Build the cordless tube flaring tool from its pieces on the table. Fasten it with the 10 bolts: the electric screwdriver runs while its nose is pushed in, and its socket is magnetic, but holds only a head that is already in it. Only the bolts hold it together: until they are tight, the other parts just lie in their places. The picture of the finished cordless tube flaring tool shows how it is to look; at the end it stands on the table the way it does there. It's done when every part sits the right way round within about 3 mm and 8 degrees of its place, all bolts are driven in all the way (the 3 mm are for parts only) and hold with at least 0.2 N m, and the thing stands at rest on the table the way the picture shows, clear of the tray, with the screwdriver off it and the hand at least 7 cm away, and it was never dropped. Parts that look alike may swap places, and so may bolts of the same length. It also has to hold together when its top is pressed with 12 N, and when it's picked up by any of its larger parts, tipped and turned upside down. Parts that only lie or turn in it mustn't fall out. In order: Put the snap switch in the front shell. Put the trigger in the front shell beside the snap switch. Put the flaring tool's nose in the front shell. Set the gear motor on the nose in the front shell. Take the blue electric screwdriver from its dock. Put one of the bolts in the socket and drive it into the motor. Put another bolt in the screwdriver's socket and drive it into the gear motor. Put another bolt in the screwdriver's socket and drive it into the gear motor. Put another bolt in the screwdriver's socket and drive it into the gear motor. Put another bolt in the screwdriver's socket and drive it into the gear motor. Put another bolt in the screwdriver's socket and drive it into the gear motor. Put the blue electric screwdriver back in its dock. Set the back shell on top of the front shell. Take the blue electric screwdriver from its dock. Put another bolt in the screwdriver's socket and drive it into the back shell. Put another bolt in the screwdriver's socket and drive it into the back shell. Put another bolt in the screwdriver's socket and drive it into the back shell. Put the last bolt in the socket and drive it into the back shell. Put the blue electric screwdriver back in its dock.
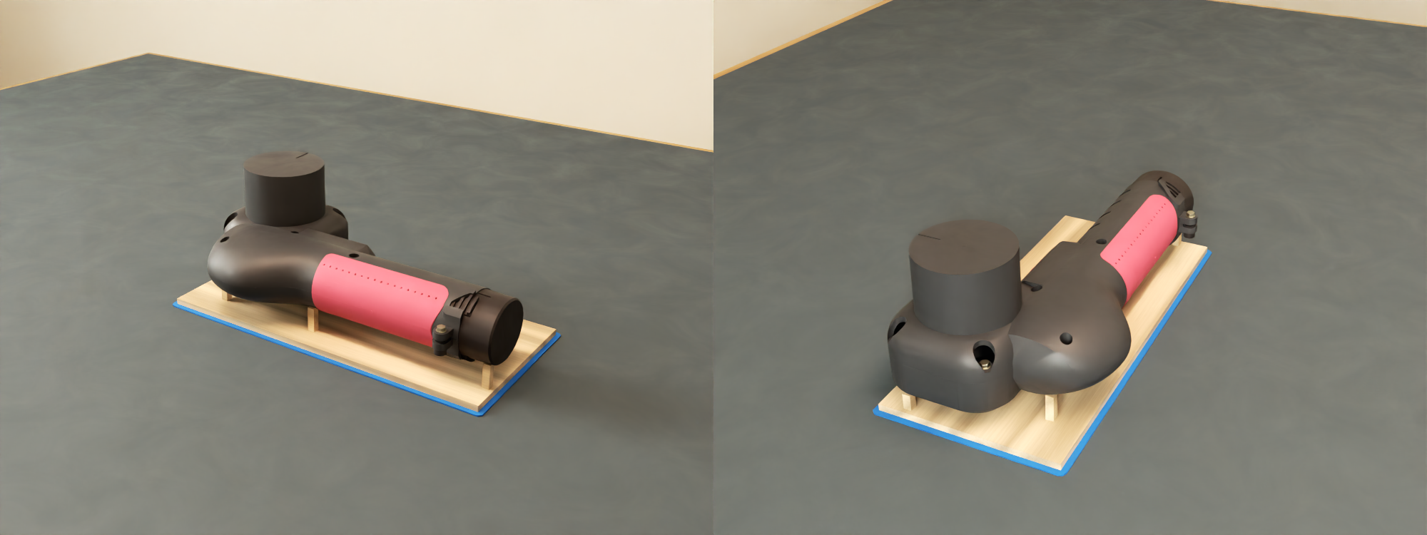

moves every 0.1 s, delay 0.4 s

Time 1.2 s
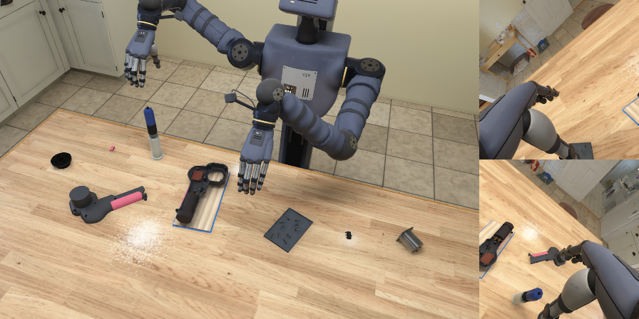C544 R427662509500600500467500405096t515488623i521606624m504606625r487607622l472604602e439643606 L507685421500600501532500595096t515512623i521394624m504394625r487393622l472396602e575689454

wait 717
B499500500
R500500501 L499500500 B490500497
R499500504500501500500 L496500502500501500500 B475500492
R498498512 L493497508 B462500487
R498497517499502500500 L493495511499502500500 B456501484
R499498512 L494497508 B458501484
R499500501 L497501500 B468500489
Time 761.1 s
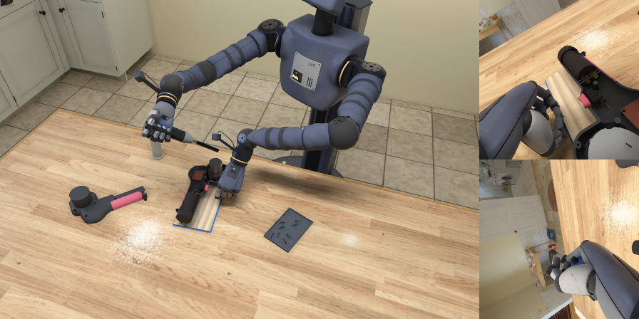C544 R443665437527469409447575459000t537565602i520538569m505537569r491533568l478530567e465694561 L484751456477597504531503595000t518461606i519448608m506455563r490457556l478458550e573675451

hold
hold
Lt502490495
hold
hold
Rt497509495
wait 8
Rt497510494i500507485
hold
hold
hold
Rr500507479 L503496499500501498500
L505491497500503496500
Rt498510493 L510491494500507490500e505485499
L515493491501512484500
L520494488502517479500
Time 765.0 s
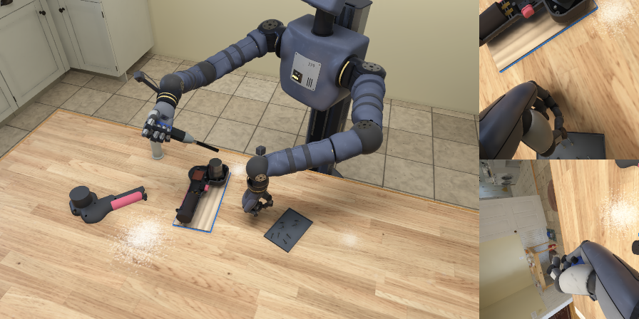C544 R443665437527469409447575459000t537565602i520538569m506537569r491533568l478530567e465694561 L523746437560580499579441482000t518461606i519448608m506455563r490457556l478458550e589674446

L518506491512527518500
Rt497509495 L516506491511524519500
L514506492510522519500
L512507493508518517500
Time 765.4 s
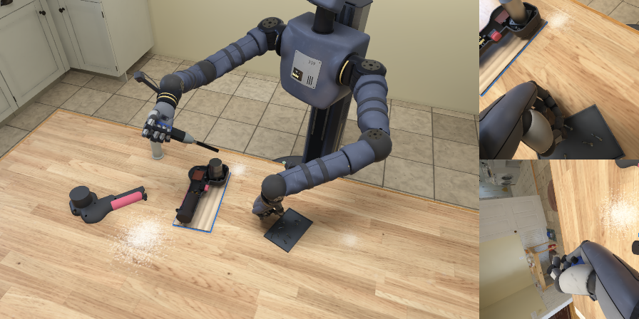C544 R443665437527469409447575459000t536565602i520538569m506537569r491533568l478530567e465693561 L532749432542591496566466432000t518461606i519448608m506455563r490457556l478458550e599682444

L510509494506514514500
L507510496503509508500e502505500
Rl499508478 L504511498501504503500
L501507499
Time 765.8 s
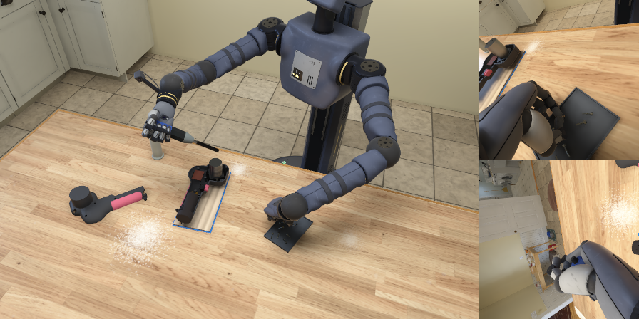C544 R443665437527469409447575459000t536565602i520538569m506537569r491533568l478530567e465693561 L537752429516599500545492411000t518461606i519448608m506455563r490457556l478458550e604687444

hold
Rl500508478 L501500501500500500500
Rt498509494m500507483
hold
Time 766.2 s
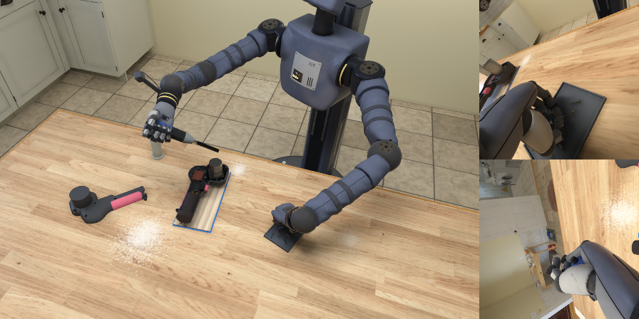C544 R443665437527469409447575459000t536565602i520538569m506537569r491533568l478530567e465694561 L540756427503600504532503405000t518461606i519448608m506455563r490457556l478458550e605690444

hold
Ri501507484 L500500500t501494497i502506496
Lt500499499i500501499
Lt500501500i500499500
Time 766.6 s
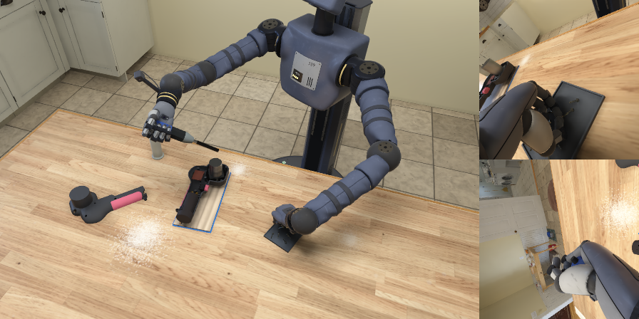C544 R443664437527469409447575459000t536565602i520538569m506537569r491533568l478530567e465694561 L540757427503600504532503405000t518461606i519448608m506455563r490457556l478458550e605690444

Lt500503500i498497500
Lt500505500i499496500
Lt500507501i499492500m500501502r500501501l500501501
Lt500503500m500501505r500500503l501503503
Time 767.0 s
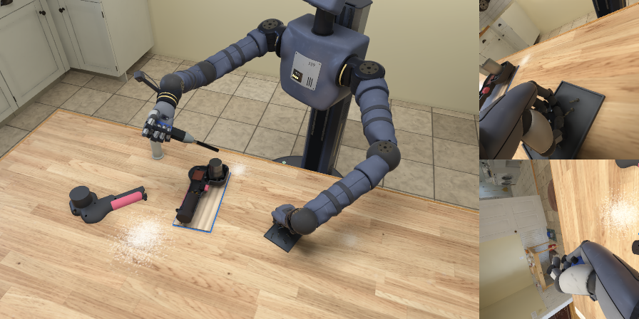C544 R443664437527469409447575459000t536565602i520538569m506537569r491533568l478530567e465694561 L540757427503600504532503405000t518461606i521448608m506455563r490457556l478458550e605690444

Rl501508478 Lm500500506r500501505l500501504
Lm500500506r500503505l500501503
Ri500507485 Lm500500506r500502506l501500506
Lt500501500m500500502r500500503
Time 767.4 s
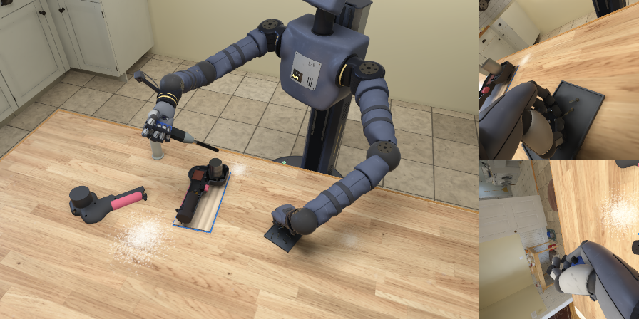C544 R443665437527469409447575459000t537565602i521538568m506537569r491533568l478530567e465694561 L540757427503600504532503405001t518465606i519444608m506455563r490457556l478458551e605690444

Lm500500502r500499503
Lm500500502r500500502
Ri499507484l500508478 Lm500500502
Lm500500502
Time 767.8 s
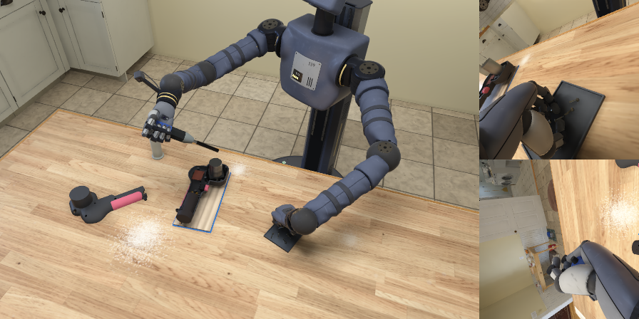C544 R443665437527469409447575459000t537565602i521538569m506537569r491533568l478530567e465694561 L540757427503600504532503405004t518466606i518439608m506456570r490460562l478460555e605690444

Lm500501501
hold
hold
hold
Ri501507484
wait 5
Rm499507484
hold
hold
hold
hold
Rt497509495
L501495500
L502487500t500499500
L504484500501501497500
L506486499503503492500
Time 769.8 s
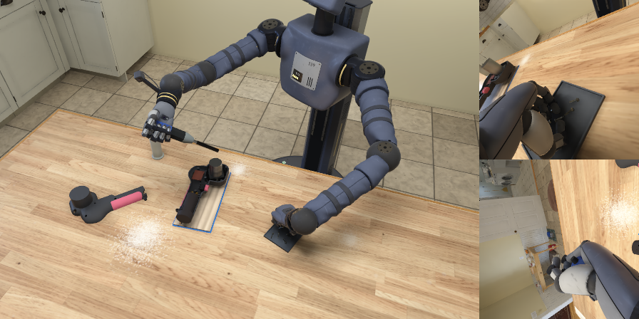C544 R443665437527469409447575459000t537565602i520538569m505537569r491533568l478530567e465694561 L540757427503600504532503405004t518467606i518439608m506457574r490459566l479460559e605690444

Rm500507483 L506492499503504490500
L506497499502504490500
L505499500502503494500
L502499501501501498500
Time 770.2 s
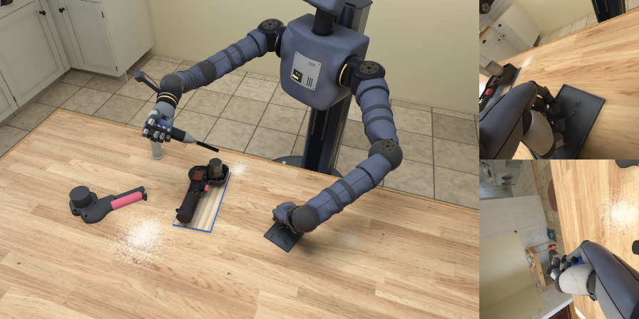C544 R444664437527469409447575459000t536565603i520538569m505537569r491533568l478530567e465694561 L541752427506600505531503405003t518466606i518439608m506457574r490459566l479460559e603688444

Rt497510494
Ri500507485 L500499500
hold
hold
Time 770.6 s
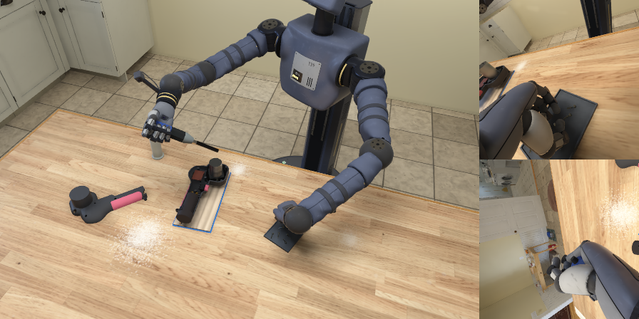C544 R443665437527469409447575459000t536565603i520538569m505537569r491533568l478530567e465694561 L544751427517598508527503404003t518466606i518439608m506457574r490459566l479460559e599688445

hold
hold
hold
Rt498510493
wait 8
Rl499508478
hold
Rt497509494
Rl500508478
hold
hold
hold
Ri499507484
hold
hold
Ri500507484
hold
hold
Ri501507484l501508478
hold
hold
Rm500507484
hold
hold
hold
Rl500508478
hold
hold
hold
hold
hold
hold
L500501501500499500500
L501506504500497500500
L501510505500495500500
L502513504500495500500
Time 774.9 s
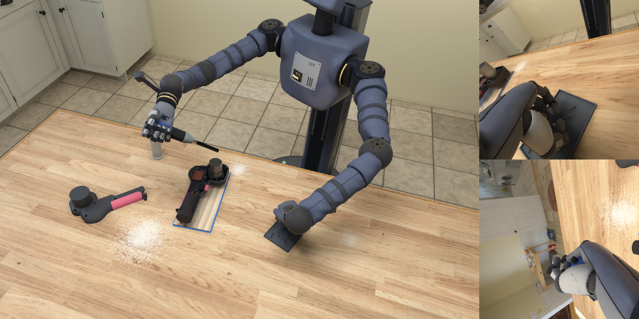C544 R443665437527469409447575459000t536565602i520538569m506537569r491533568l478530567e465694561 L544750427518598508527503404003t518466606i518439608m506457574r490459566l479460559e599688445

Rt498509495 L502513503500496501500
L501511502
L501507500500499500500
L500504500
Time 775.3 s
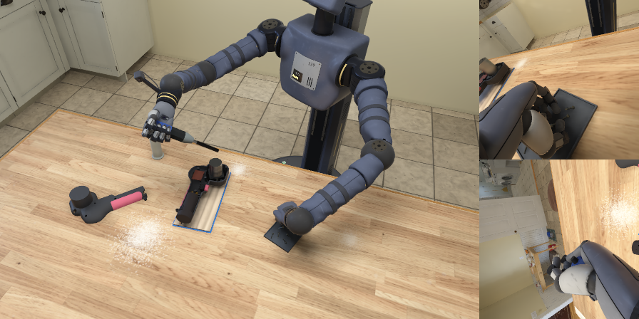C544 R443665437527469409447575459000t536565602i520538569m506537569r491533568l478530567e465694561 L544754428518598509532503405003t518466606i518439608m506457574r490459566l479460559e600689445

Li500501500
hold
Lt499501502
Lt499502502i499500500
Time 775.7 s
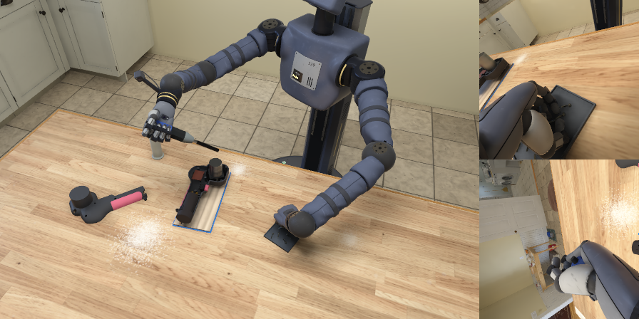C544 R443664437527469409447575459000t537565603i520538569m506537569r491533568l478530567e465694561 L545757428517598510535503406002t518465605i518440608m506457574r490459566l479460559e602691445

Lt499501502i500501500
L501503501t499497501i500505500
Le500497499
Rm500507483
Lt500498501i501504500
Li501504500
Lt500503501i500501500
Lt500497498i500505497m500500499r500500499l500500499
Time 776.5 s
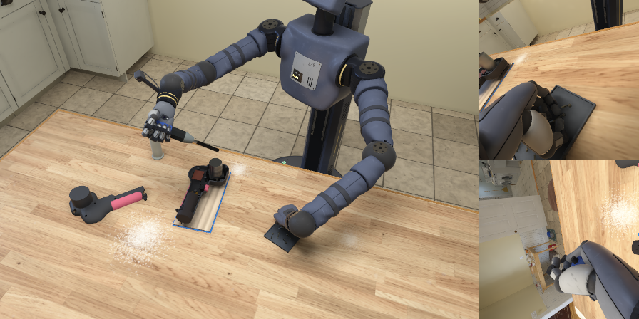C544 R444665437527469409447575459000t537565603i520538569m506537569r491533568l478530567e465695561 L545757428517598510535503406000t518463605i519444607m506457574r490459566l479460559e602690445

Lt501491496i502509495m500500497r500500497l500500497
Lt501488494i502511493
Lm500500497r500500497
L501499500t501488494i502511493m500500497r500500497l501500498
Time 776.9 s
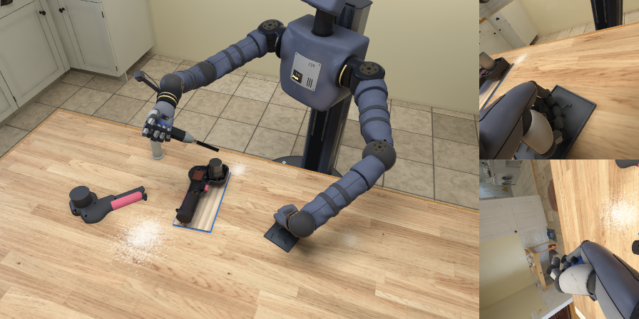C544 R443664437527469409447575459000t537565603i520538569m506537569r491533568l478530567e465694561 L544757428517598510535503406000t518462605i519447607m506457574r490459566l479460559e602690445

L501495500m500500497l501499498
L501490500m500500497r500500497l500499498
L501487500t502488493m500500497l500500498
L500488501m500500497r500499497l500500498
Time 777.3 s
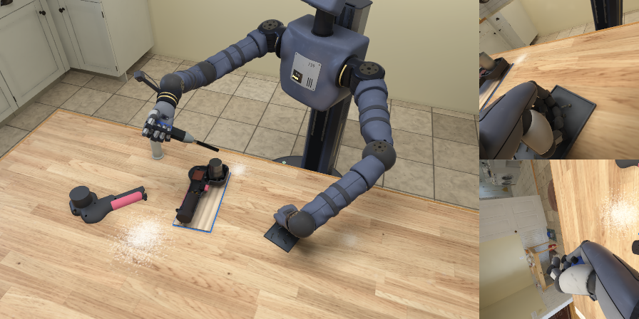C544 R443664437527469409447575459000t537565603i520538569m506537569r491533568l478530567e465694561 L544757428517598510535503406000t518461605i520449606m506457570r490459562l479460556e602690445

Rt497510493 L500490501m500500497l500499498
Rl499508478 L500493501m500499498r500499498l500499498
Lm500499498
Lr499499499l500499499
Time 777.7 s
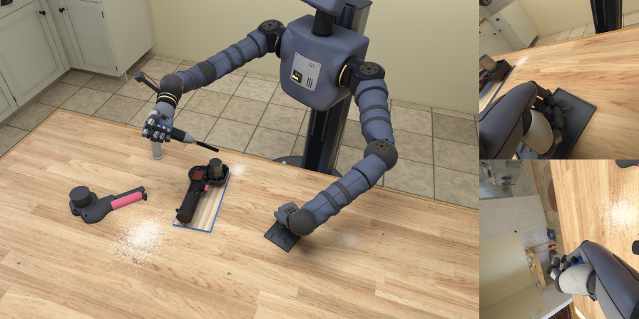C544 R443665437527469409447575459000t537565603i520538569m506537569r491533568l478530567e465694561 L545754428517598510535503406000t518461605i520449607m506457567r490459559l479460554e603689444

Rt497509494l500508478 Lm500499499
hold
Lr500499499
Rt497509495
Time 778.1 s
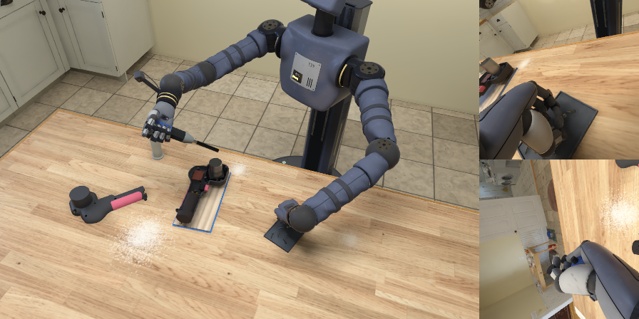C544 R443664437527469409447575459000t536565602i520538569m506537569r491533568l478530567e465694561 L545751428517598510535503406000t518461605i520449607m506456564r490458557l479459551e603688444

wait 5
Lt502488492
Rt498509494
Rm499507484l501508478
hold
Ri501507485
hold
Li502511493
L499499501500498500500
L497497502500495499500
L495494504500490497500i502510494
Rl500508478 L491491506500483496500
Rm500507483 L488489509501476494500
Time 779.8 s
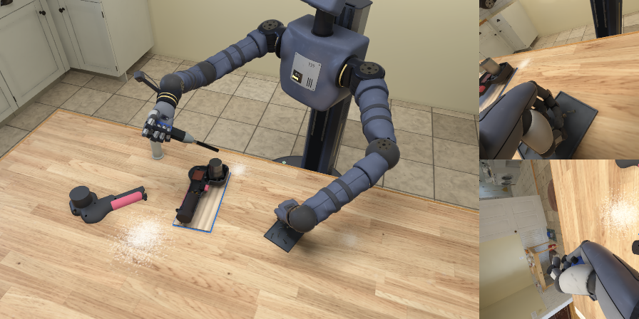C544 R443665437527469409447575459000t536565602i521538569m505537569r491533568l478530567e465694561 L545751429517598510535503406000t517461605i519449607m506455563r490457556l478458551e603688444

L486487511501471493500e515491499
Ri500507485 L485485511501468493500
L485484511502467493500t503487492
L485485510504467493500
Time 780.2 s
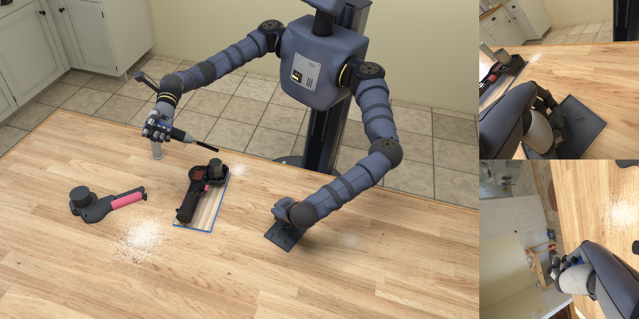C544 R443665437527469409447575459000t536565602i521538569m505537569r491533568l478530567e465694561 L541748431520597515558501419000t518461605i520449607m506455563r490457556l478458551e607687444

L484485510505466493500e516489500
L485485510506466494500
Ri499507484 L487485511506466494500
L487485511507467495500
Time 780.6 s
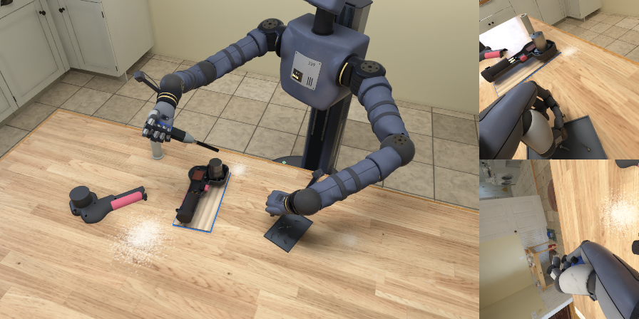C544 R443665437527469409447575459000t536565602i520538569m505537569r491533568l478530567e465694561 L534741436520593529589494456000t518461606i520449607m506455563r490457556l478458551e614683444

L486485512507467497500e515487502
L486486513508466497500
L486485513508466498500
L487485513509467499500
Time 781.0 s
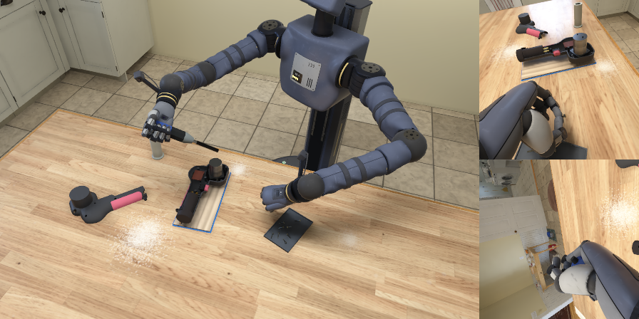C544 R443664437527469409447575459000t536565602i520538569m505537569r491533568l478530567e465694561 L527734441509588546599487504000t518461606i520449607m506455563r490457556l478458551e621678444

Ri501507484 L486484512509467500500e507484503
L487485512508468501500
L488485512507469502500
L489486512507470503500
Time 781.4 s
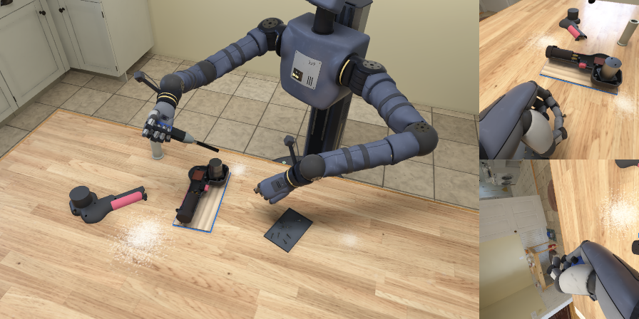C544 R443665437527469409447575459000t536565602i519538569m505537569r491533568l478530567e465694561 L520728447486582555585481550000t518461606i520449607m506455563r490457556l478458551e627673445

L490488512507471503500e496501499
L490489511507471504500
L490490510506475504500
L491491509504480503500t502487491
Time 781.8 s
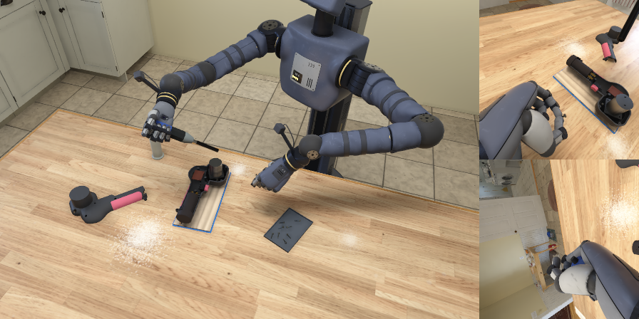C544 R443664437527469409447575459000t536565602i520538569m505537569r491533568l478530567e465694560 L514721452458575551554476580000t518461606i520449607m506455563r490457556l478458551e627666446

L494493507503485502500
L497495504502490502500
L499497502501495501500
L500499501
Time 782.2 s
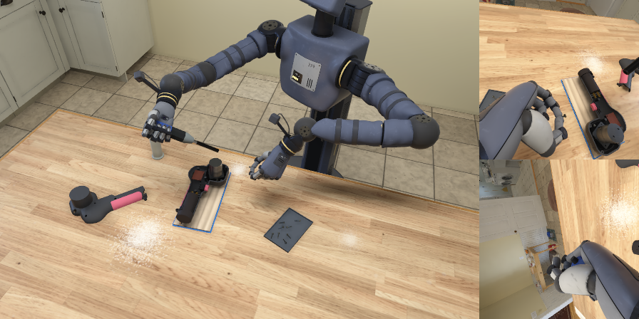C544 R443665437527469409447575459000t536565602i520538569m505537569r491533568l478530567e465695560 L509717456439569539526471592000t518461606i520449607m506455563r490457556l478458551e624667446

Rt497509495
hold
hold
hold
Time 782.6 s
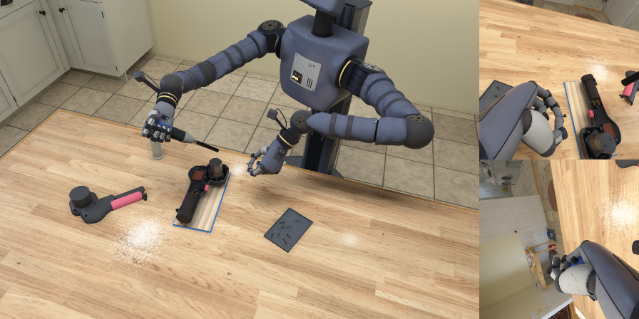C544 R443665437527469409447575459000t536565602i520538569m505537569r491533568l478530567e465695560 L507715457433567533515469594000t518461606i520449607m506455563r490457556l478458551e620667445

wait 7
Ri500507485
Li502510494
Rm500507484
Rt498509494
hold
hold
hold
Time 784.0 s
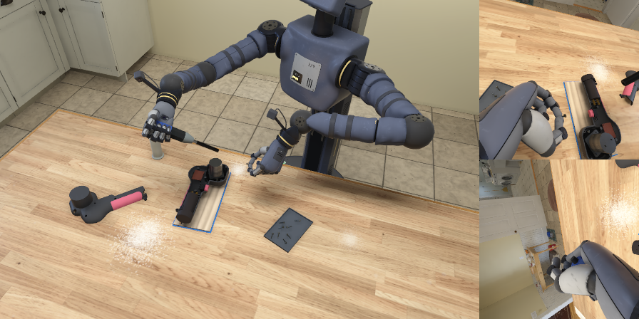C544 R443665437527469409447575459000t536565603i520538569m505537569r491533568l478530567e465695560 L507715457433567533515469594000t518461606i519449607m506455563r490457556l478458551e620667445

hold
Lt503487490
hold
Li502509495
Lt502487490
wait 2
Rt497509494l499508478
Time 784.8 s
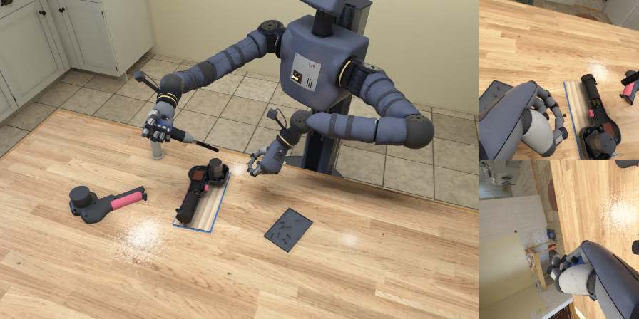C544 R443665437527469409447575459000t537565602i520538569m505537569r491533568l478530567e465695560 L507715457433567533515469594000t519461606i519449607m506455563r490457556l478458551e620667445

hold
hold
Rl500508478
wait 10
Rm500507483l501509478 Lt501487490
Ri499507484
hold
hold
Ri500507484l500508478
hold
hold
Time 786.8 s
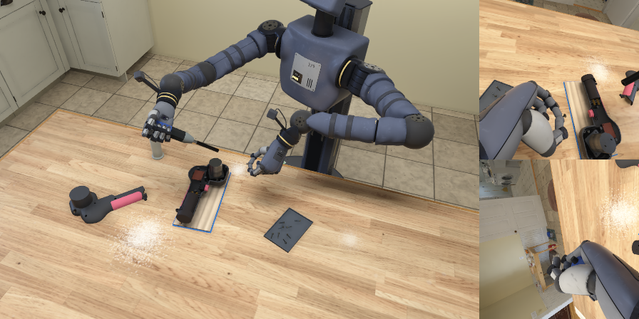C544 R443665437527469409447575459000t536565602i520538569m506537569r491533568l478530567e465695560 L507715457433567533515469594000t519461606i519449607m506455563r490457556l478458551e620667445

Ri501507484
hold
hold
hold
Rl500508478
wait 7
Rt498509495
hold
hold
hold
hold
hold
Lt500486489
Li502509496
hold
hold
hold
Lt502489494i503513490
hold
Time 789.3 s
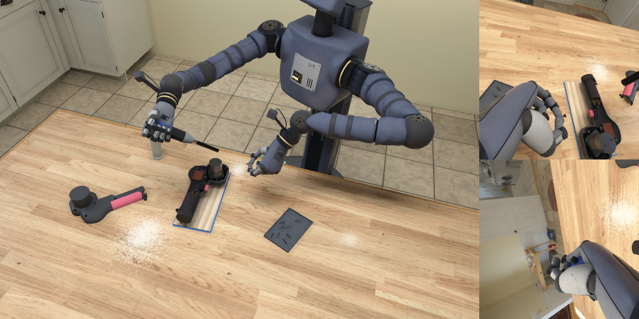C544 R443665437527469409447575459000t537565603i520538569m506537569r491533568l478530567e465695560 L507715457433567533515469594000t518460606i519449607m506455563r490457556l478458551e620667445

Rm499507484 Li503513491
Lt502488493
hold
hold
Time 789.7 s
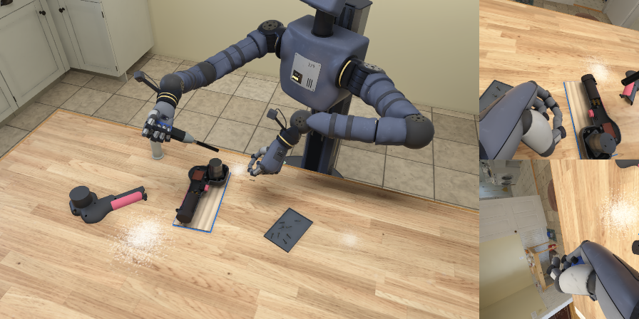C544 R443665437527469409447575459000t537565603i520538569m506537569r491533568l478530567e465695560 L507715457433567533515469594000t517458604i520450607m506455563r490457556l478458551e620667445

hold
hold
hold
hold
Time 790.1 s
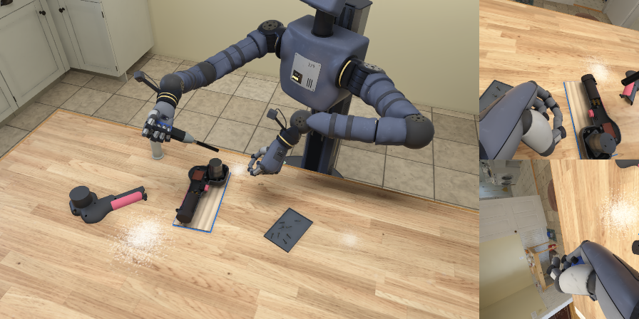C544 R443665437527469409447575459000t537565603i520538569m505537569r491533568l478530567e465695560 L507715457433567533515469594000t517458605i519450607m506455563r490457556l478458551e620667445

Rt497510493
hold
Rm500507483
Rl499508478
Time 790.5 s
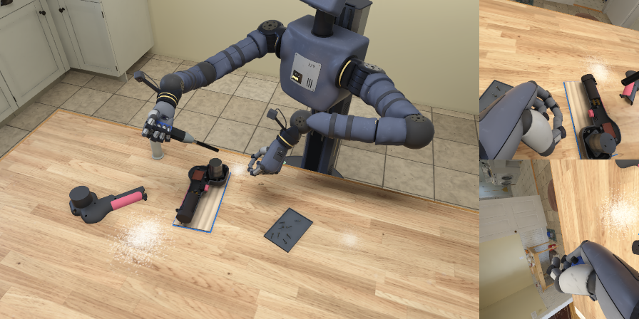C544 R443665437527469409447575459000t537565603i520538569m505537569r491533568l478530567e465695560 L507715457433567533515469594000t517458605i519450607m506455563r490457556l478458551e620667445

hold
hold
Rt497509495l500508478
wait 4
R502500500
R506505500503501500500
R500498501501500500500
hold
hold
Rt498509494l501509478
hold
hold
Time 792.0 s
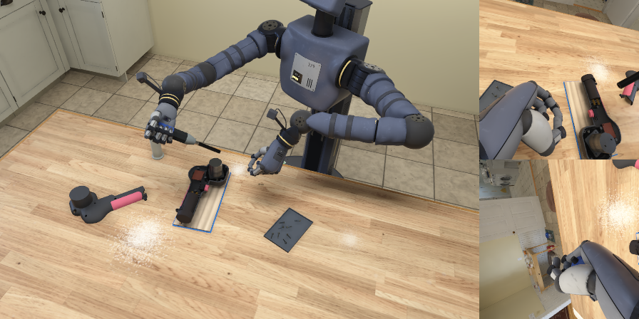C544 R443664437527469409447574460000t536565603i520538569m505537569r491533568l478530567e464695561 L507715457433567533515469594000t517458605i519450607m506455563r490457556l478458551e620667445

hold
hold
Rl500508478
hold
hold
hold
Rm500507484
Rl500508478
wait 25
Rm500507483
hold
hold
hold
hold
hold
hold
hold
Rt497509495
hold
hold
hold
hold
hold
hold
hold
Rt497510494l499508478
hold
hold
Rl500508478
hold
hold
Ri500507485
Rt498510493
hold
hold
hold
hold
hold
Rl501509478
L501502501498503499500t502491495i502508494m500500502r500500501l501501501
L503504503495507498500t501499499i500499498m500500504r500501504l501502503
L505509505492513497500t501507501i499491500m500503508r500503507l501503506
L507513507488519495500t501508502i499490501m500501506r500502505l500501505
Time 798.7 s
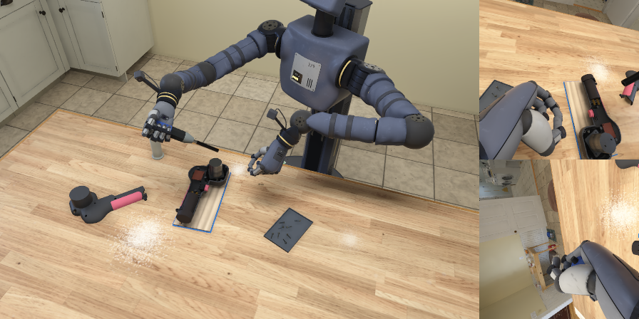C544 R443665437527470409447574460000t537565602i520538569m506537569r491533568l478530567e465695560 L507715457433567533515469594000t517458605i519450607m506455563r490457556l478458551e620667445

Rl500508478 L509517509485524493500i499492501l500501503
Ri501507485 L510520510483528492500m500500502r500500502l500500502e504498501
R500499500m499507484 L510522512482530492500m500500502r500500502l500500502
Rt497509494 L509522513481530492500m500500502r500500502l500500502
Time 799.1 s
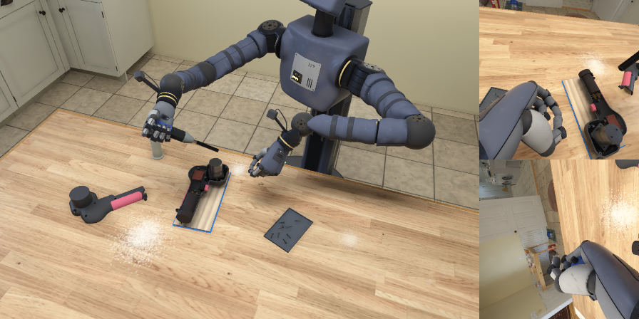C544 R443665437527470409447574459000t537565602i520538569m506537569r491533568l478530567e465695560 L509719459441573535528477593000t518461605i519445607m506457569r490459561l479461555e621667445

Rl500508478 L509522514481530492500m500500502r500500502l500500502e493495499
L508522514481530492500m500500502r500500502
L508521513482529492500
L510521513483527492500
